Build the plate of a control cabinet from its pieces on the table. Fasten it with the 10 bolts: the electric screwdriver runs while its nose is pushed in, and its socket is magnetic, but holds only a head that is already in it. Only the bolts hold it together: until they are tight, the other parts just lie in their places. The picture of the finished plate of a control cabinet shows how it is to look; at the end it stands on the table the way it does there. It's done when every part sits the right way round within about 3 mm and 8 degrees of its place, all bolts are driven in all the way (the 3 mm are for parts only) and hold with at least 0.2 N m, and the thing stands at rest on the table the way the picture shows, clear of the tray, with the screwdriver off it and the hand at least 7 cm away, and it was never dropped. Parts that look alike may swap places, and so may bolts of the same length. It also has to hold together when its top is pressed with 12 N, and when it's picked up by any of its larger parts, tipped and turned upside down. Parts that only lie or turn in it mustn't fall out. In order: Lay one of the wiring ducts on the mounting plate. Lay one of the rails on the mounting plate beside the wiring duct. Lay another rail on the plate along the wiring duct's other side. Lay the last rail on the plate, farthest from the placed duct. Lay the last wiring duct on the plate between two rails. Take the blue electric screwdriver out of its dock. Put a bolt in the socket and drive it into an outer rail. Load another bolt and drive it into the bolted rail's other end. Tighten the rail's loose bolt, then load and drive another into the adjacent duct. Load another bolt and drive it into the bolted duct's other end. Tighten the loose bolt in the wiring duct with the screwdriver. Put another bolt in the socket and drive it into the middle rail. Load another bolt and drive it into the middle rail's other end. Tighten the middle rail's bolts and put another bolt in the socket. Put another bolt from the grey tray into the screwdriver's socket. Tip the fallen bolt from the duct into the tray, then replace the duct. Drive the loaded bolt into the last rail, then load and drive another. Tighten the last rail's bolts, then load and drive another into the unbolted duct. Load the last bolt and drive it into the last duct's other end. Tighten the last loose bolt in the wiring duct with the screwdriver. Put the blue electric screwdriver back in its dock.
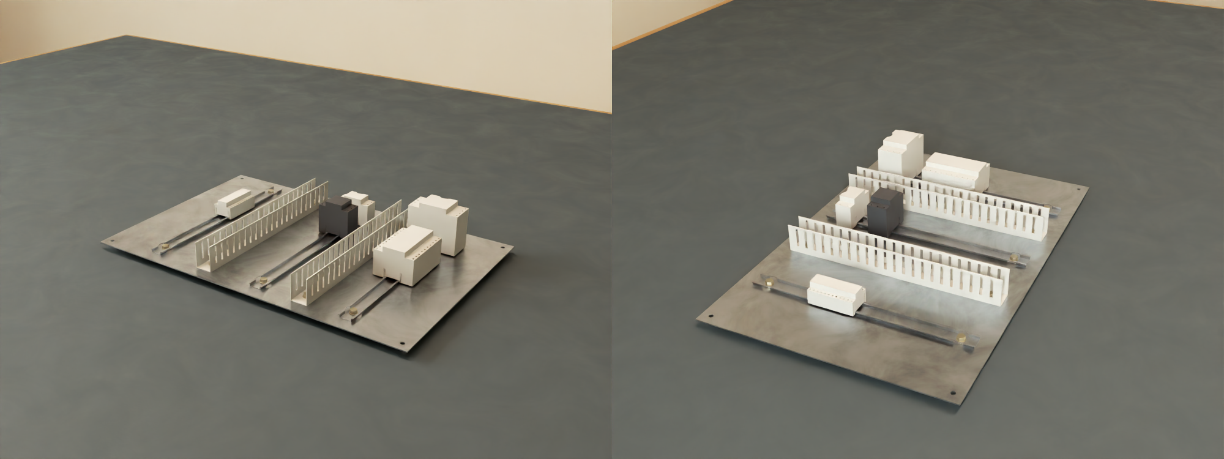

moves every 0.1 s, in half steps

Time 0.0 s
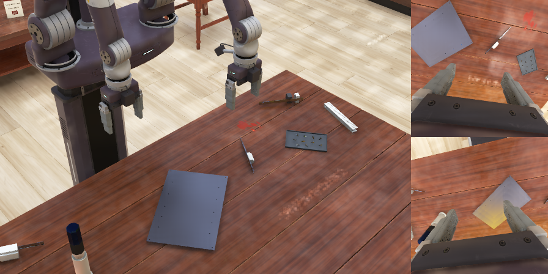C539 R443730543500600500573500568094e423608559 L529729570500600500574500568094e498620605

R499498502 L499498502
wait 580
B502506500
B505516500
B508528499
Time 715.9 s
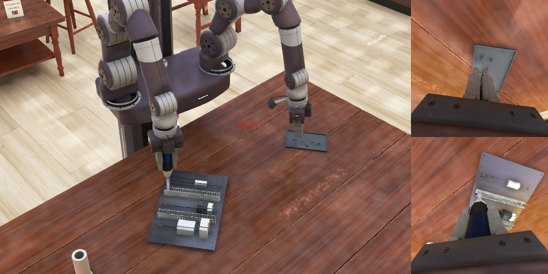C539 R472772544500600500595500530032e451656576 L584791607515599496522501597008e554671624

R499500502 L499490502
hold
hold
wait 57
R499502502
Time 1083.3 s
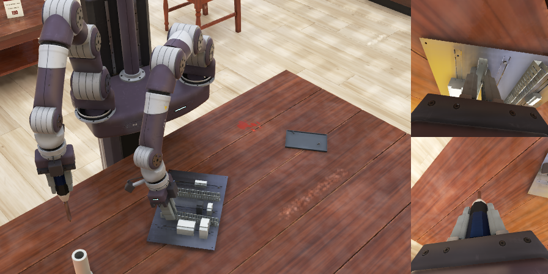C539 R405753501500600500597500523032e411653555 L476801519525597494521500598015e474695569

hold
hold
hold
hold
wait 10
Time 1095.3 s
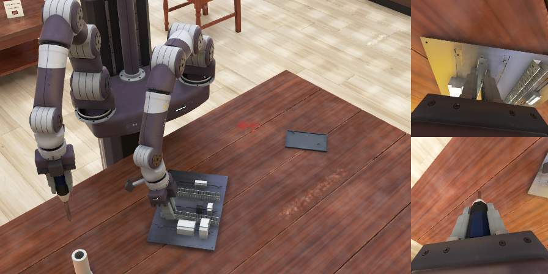C539 R405753501500600500597500523032e410653555 L476800519526596494521500598015e474694569

L502460501498500492500
L504448502499498490500
L512444507499494490500
L533454518499488490500
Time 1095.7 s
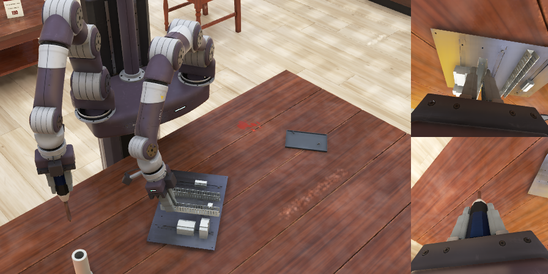C539 R405753501500600500597500523032e411653555 L477790520532595493519501598015e474688572

L554468530499480493500
L573484542499470497500
L584496551500464500500
L591502555500462500500
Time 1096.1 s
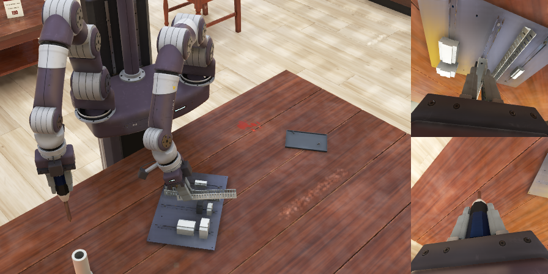C539 R405753501500600500597500523032e411653555 L491786527535594499500501600015e481682575

L594502554500460500500
L596502553500460500500
L599502552500460500500
L601502553500460500500
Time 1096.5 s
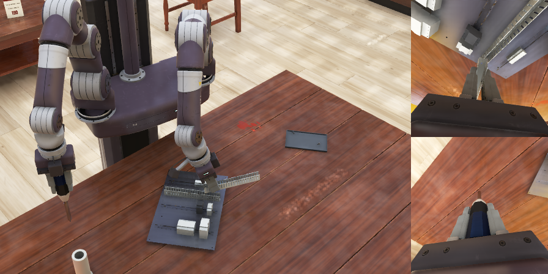C539 R405753501500600500597500523032e410653555 L511787538533594509471501596015e493679577

L600502555500460500500
L596502553500462500500
L595502552500462500500
L595504552500460500500
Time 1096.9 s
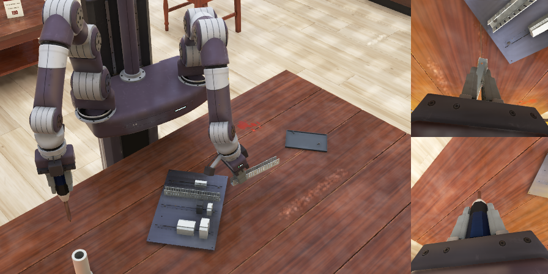C539 R405753501500600500597500523032e410653555 L532788548528595517445501584015e506679579

L595506555500460500500
L595506556501462498500
L593506555499462497500
L591506555499460497500
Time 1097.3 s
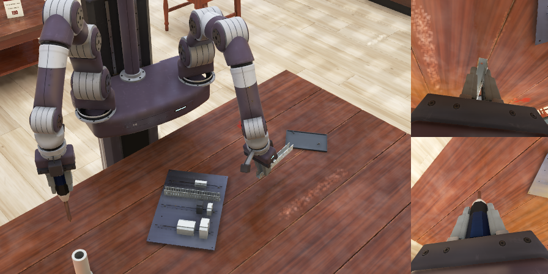C539 R405753501500600500597500523032e410653555 L552789559521595524424501565015e520680583

L592506553500460500500
L594504549500462500500
L590506545498464499500
L575514539496470498500
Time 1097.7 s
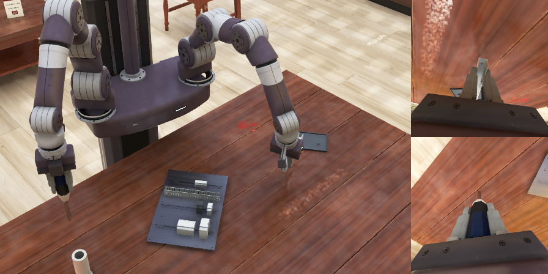C539 R405753501500600500597500523032e410653555 L569790568514595529410500544015e534684588

L557522529493478501500
L533524518486486504500
L515518510479494505500
L504502509474498506500
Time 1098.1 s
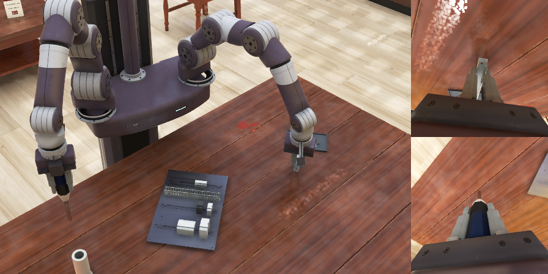C539 R405753501500600500597500523032e410653555 L579796574507597522405501530015e541687592

L502486508473500508500
L504476509473500508500
L504474509475500509500
L504474509476500507500
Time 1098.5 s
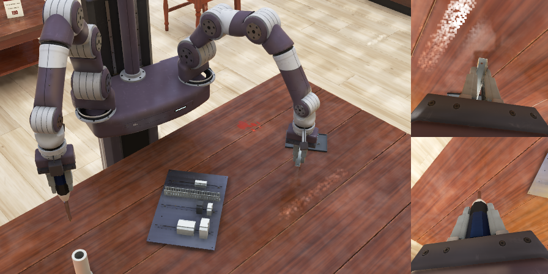C539 R405753501500600500597500523032e410653555 L580792575502600502405501530015e543681600

L503474511478500506500
L503474511480500507500
L503476511480500507500
L501478510483500506500
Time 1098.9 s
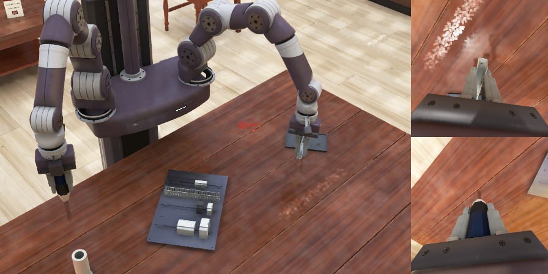C539 R405753501500600500597500523032e410653555 L581787577498599487404502529015e543677608

L502480508485500506500
L502486505488500505500
L502492505492500502500
L500496504
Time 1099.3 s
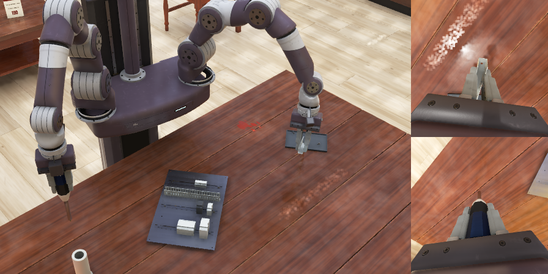C539 R405753501500600500597500523032e410653555 L581784578495598479404501529015e544676611

hold
hold
hold
hold
hold
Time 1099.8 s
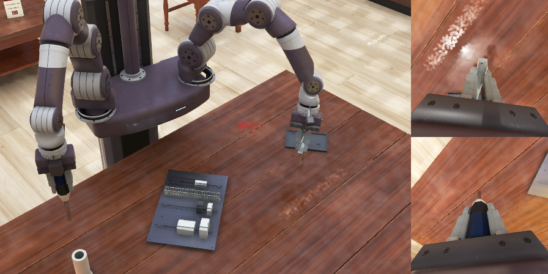C539 R405753501500600500597500523032e410653555 L581784579495597478404501529015e544675612

hold
hold
hold
hold
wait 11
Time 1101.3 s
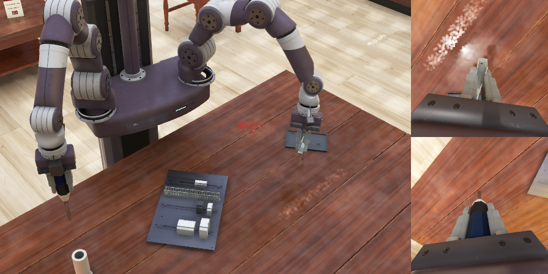C539 R405753501500600500597500523032e410653555 L581784579495597478404501529015e544675612

hold
hold
hold
hold
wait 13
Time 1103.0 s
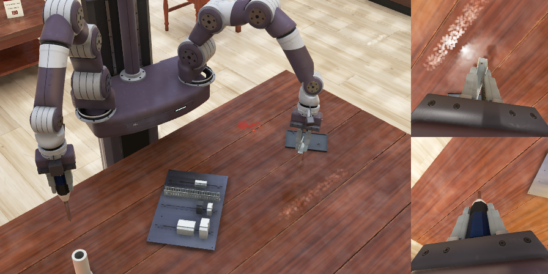C539 R405753501500600500597500523032e410653555 L581784579495597478404501529015e544675612

hold
hold
hold
hold
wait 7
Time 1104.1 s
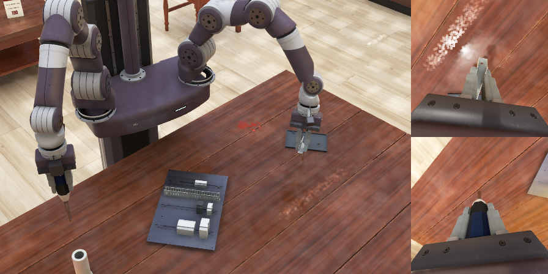C539 R405753501500600500597500523032e410653555 L581784579495597478404501529015e544675612

hold
hold
hold
hold
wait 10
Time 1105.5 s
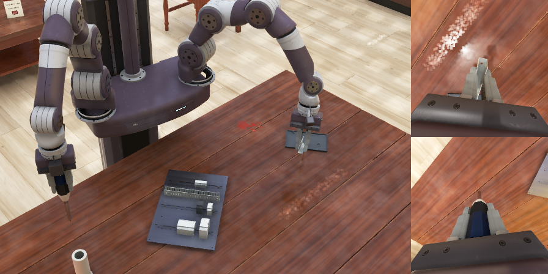C539 R405753501500600500597500523032e410653555 L581784579495597478404501529015e544675612

hold
hold
hold
hold
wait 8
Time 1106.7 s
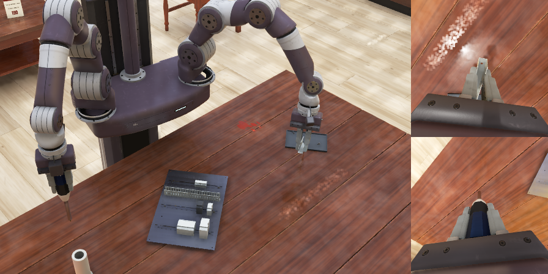C539 R405753501500600500597500523032e410653555 L581784579495597478404501529015e544675612

hold
hold
hold
hold
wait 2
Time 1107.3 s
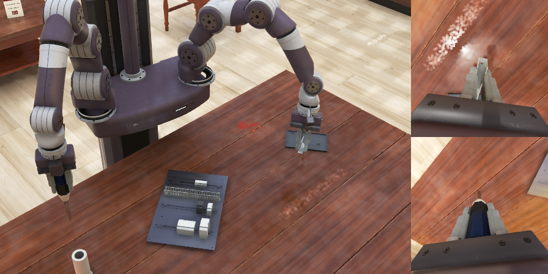C539 R405753501500600500597500523032e410653555 L581784579495597478404501529015e544675612

hold
hold
hold
hold
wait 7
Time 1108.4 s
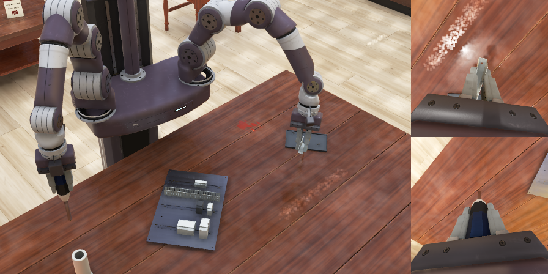C539 R405753501500600500597500523032e410653555 L581784579495597478404501529015e544675612

L500494504497500501500
L501490507492500502500
L500484512484500505500
L502478517478500506500
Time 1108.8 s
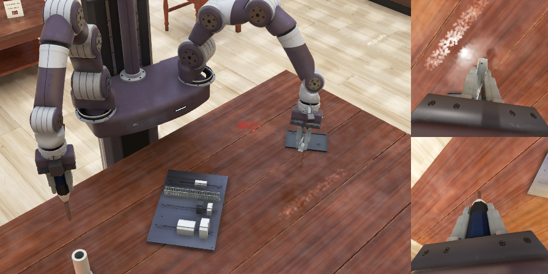C539 R405753501500600500597500523032e410653555 L581782580493596473404501529015e544675614

L503476520477500508500
L505474521476500507500
L507474520476500507500
L507476520477500508500
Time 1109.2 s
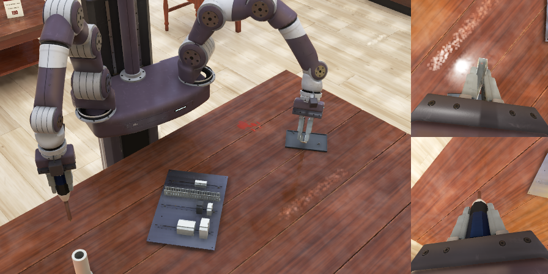C539 R405753501500600500597500523032e410653555 L582777584488589457404501529015e545674622

L504482518481500506500
L501488514486500504500
L500492509
hold
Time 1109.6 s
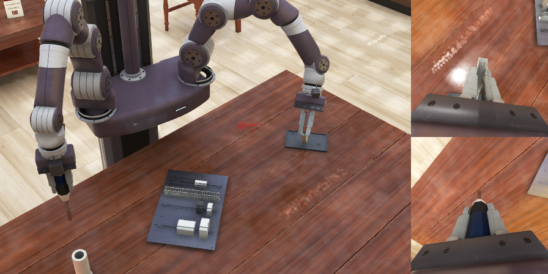C539 R405753501500600500597500523032e410653555 L583774586485584448404501529015e546675626

hold
hold
hold
hold
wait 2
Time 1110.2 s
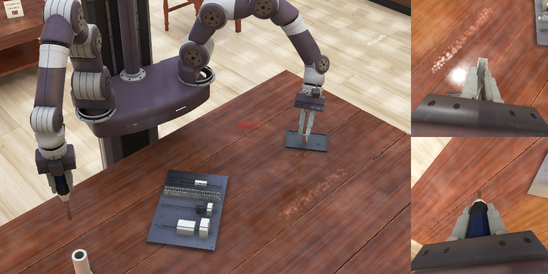C539 R405753501500600500597500523032e410653555 L583774586485584448404501529015e546675626

hold
hold
L497498496505500498500
L494498490512500495500
L489496483520502493500
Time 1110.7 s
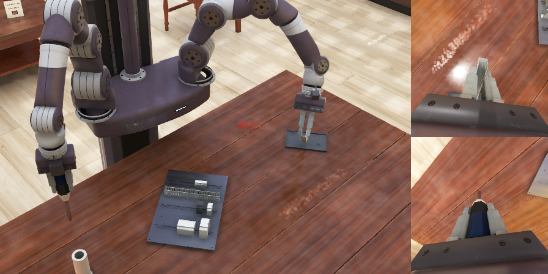C539 R405753501500600500597500523032e410653555 L583774585487587453404501529015e545674624

L479496475524506493500
L464498469526512494500
L447502464522520494500
L428506461518528496500
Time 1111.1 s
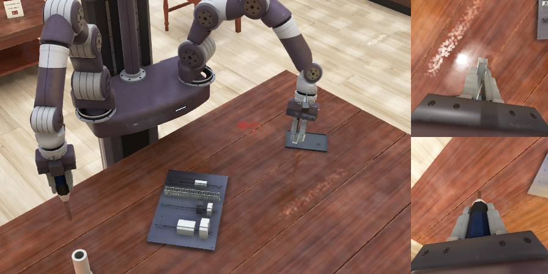C539 R405753501500600500597500523032e410653555 L574775577488595471408500540015e540670616

L416510458514532499500
L409510457514534499500
L410508455513534498500
L410508455511534497500
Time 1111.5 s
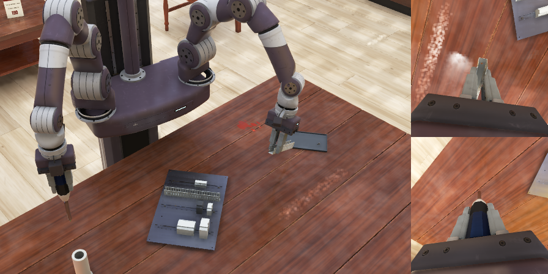C539 R405753501500600500597500523032e410653555 L555777568484598485420497561015e531668607

L408510456512534495500
L409512454511536492500
L409510454511536492500
L409508454509534491500
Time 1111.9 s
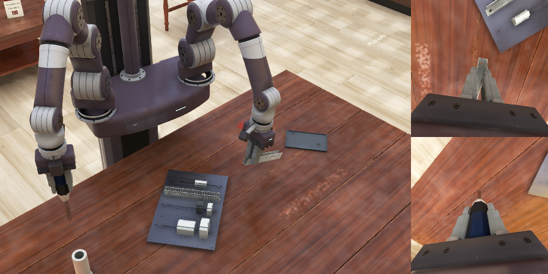C539 R405753501500600500597500523032e410653555 L536780558488599497438495578015e521668597

L411508454509534491500
L412508452508534490500
L413510450506534489500
L413510450504532489500
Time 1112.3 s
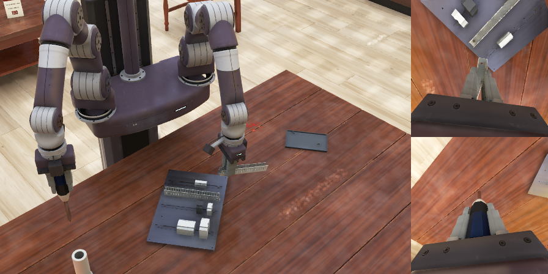C539 R405753501500600500597500523032e410653555 L520781548496600504456494590015e509670588

L415510451502534488500
L415510451502534488500
L413510450501534487500
L413508450499532486500
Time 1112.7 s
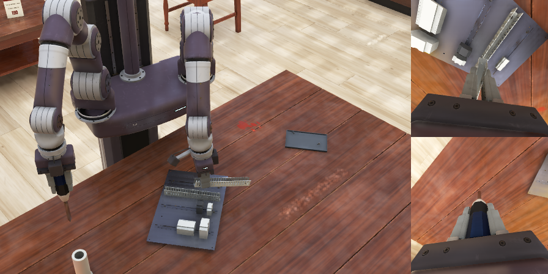C539 R405753501500600500597500523032e410653555 L499784536509599506482496598015e495675580

L414506448497532485500
L415508447496534486500
L419508449493532487500
L426508452493530487500
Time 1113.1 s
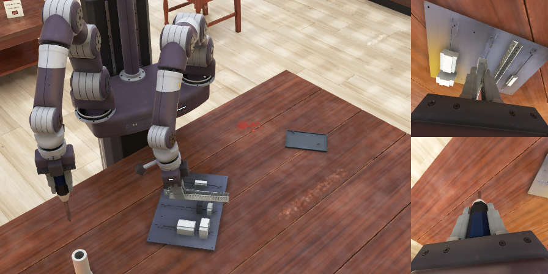C539 R405753501500600500597500523032e410653555 L483786526520598501502498600015e481682575

L441506463494524490500
L459504475497516494500
L477502487496510498500
L491500495
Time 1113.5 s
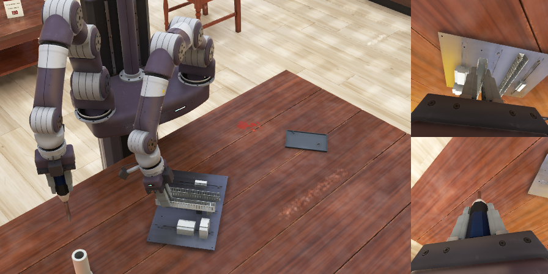C539 R405753501500600500597500523032e411653555 L473787520525597495516501599015e474687573

hold
hold
hold
hold
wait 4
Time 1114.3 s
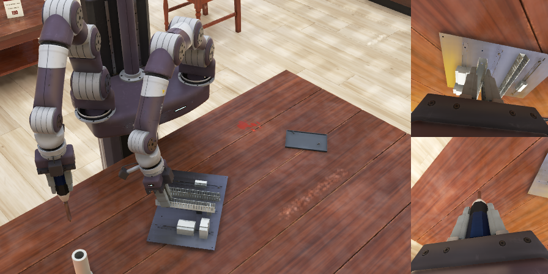C539 R405753501500600500597500523032e411653555 L473787520525597495516501599015e474687573

hold
hold
hold
hold
hold
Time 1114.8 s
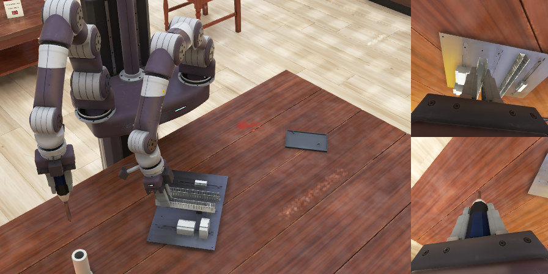C539 R405753501500600500597500523032e411653555 L473787520525597495516501599015e474687573

hold
hold
hold
hold
hold
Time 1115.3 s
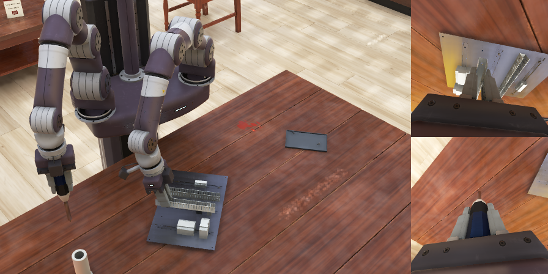C539 R405753501500600500597500523032e411653555 L473787520525597495516501599015e474687573

hold
hold
hold
hold
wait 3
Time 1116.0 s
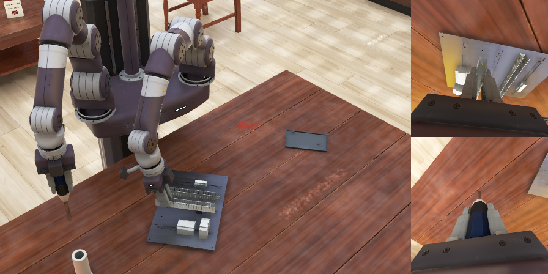C539 R405753501500600500597500523032e411653555 L473787520525597495516501599015e474687573

hold
hold
hold
hold
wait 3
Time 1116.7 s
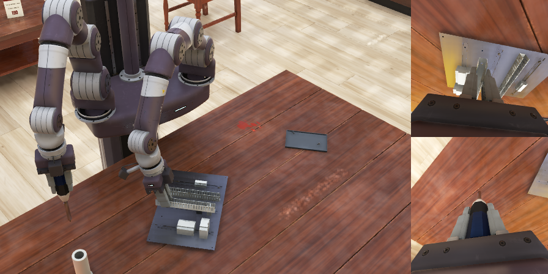C539 R405753501500600500597500523032e411653555 L473787520525597495516501599015e474687573

hold
hold
hold
hold
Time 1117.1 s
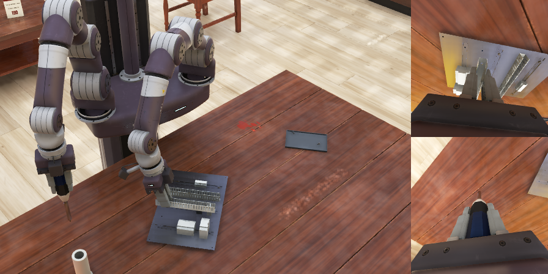C539 R405753501500600500597500523032e411653555 L473787520525597495516501599015e474687573

hold
hold
hold
hold
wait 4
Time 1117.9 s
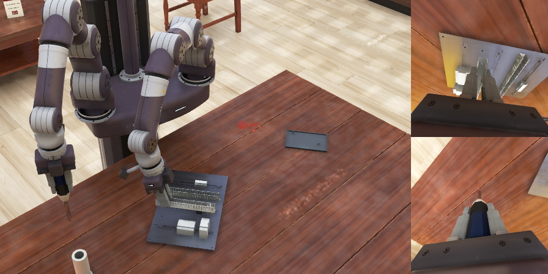C539 R405753501500600500597500523032e411653555 L473787520525597495516501599015e474687573

hold
hold
hold
hold
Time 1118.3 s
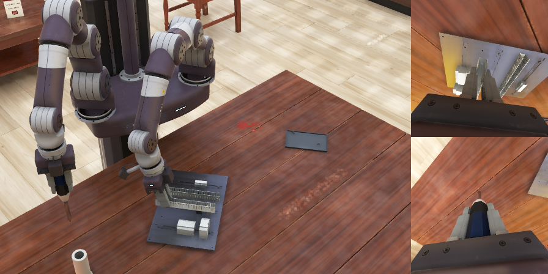C539 R405753501500600500597500523032e411653555 L473787520525597495516501599015e474687573

hold
hold
hold
hold
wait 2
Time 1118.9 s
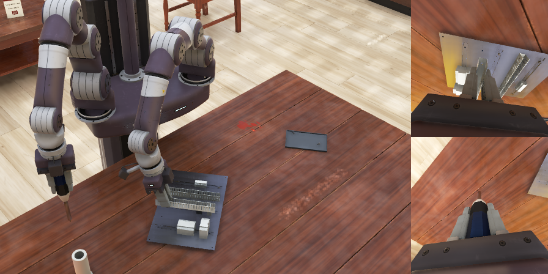C539 R405753501500600500597500523032e411653555 L473787520525597495516501599015e474687573

hold
hold
hold
hold
hold
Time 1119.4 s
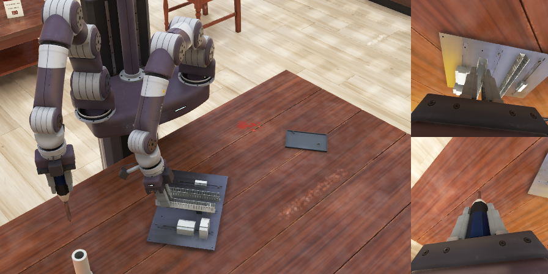C539 R405753501500600500597500523032e411653555 L473787520525597495516501599015e474687573

hold
hold
hold
hold
hold
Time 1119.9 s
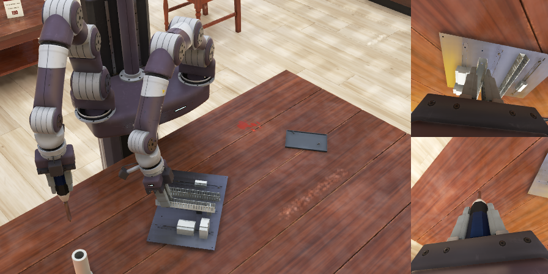C539 R405753501500600500597500523032e411653555 L473787520525597495516501599015e474687573

hold
hold
hold
hold
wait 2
